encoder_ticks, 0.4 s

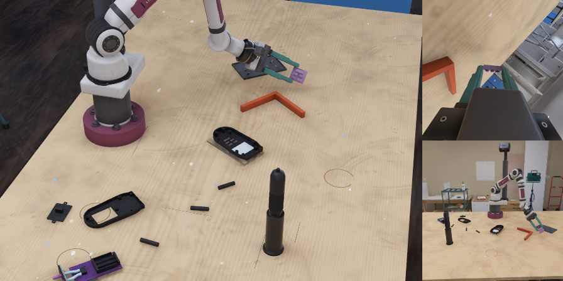R joints -43 50 118 41 -58 -110, 440 305 71, 81 31 -50, 22 62 75, 38. Camera 686 -1460 1160, -21 77 -60, 96 26 -1
1556,2617,3396,2513,1388,801,38

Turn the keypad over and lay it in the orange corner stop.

1527,2595,3425,2649,1370,1043,34
